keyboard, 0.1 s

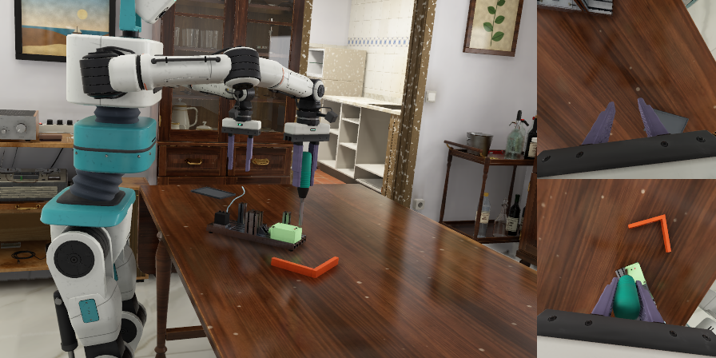R 123 338 1553, 1 100 -1, -83 0 -56, 37. L -76 385 1940, 0 100 0, -98 0 18, 50. Base. Camera 1292, 2 21 98, 100 -7 0

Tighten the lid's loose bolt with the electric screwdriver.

R> f1 x36
